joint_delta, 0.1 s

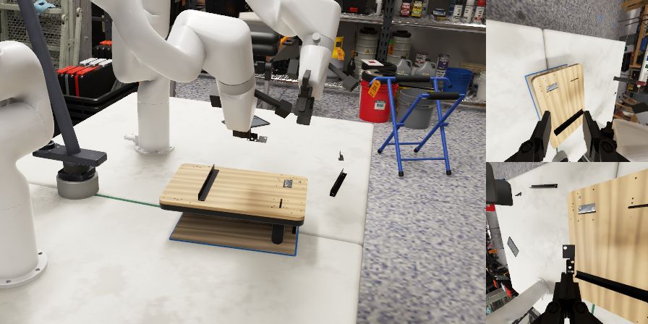R joints -6 -8 38 131 47 47 1, 419 4 228, -1 54 -84, 3 -84 -54, 1. L joints 31 5 -21 114 47 64 -15, 535 108 253, -3 -63 -77, -4 -77 63, 45. Camera 670 -1010 610, -22 89 -40, 96 26 5

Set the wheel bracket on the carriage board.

R498474590513375492654499 L472530480479446526462501
